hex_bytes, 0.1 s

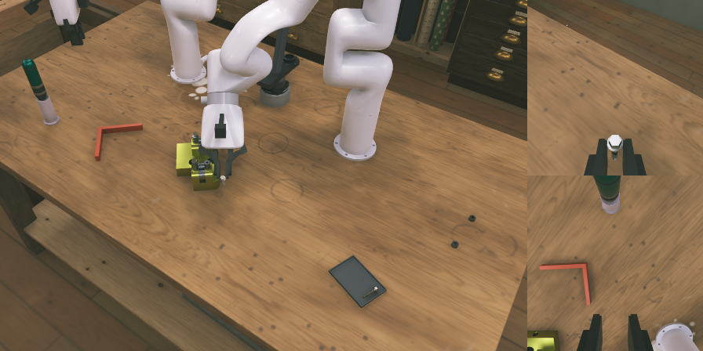R -514 658 1172, 0 100 1, -11 -1 99, 23. L -93 796 787, 0 70 -72, -100 -2 -2, 14. Camera 947, 0 72 69, 100 -1 0

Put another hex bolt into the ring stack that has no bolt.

800800800800800800BCF7A884077176487187CEE2
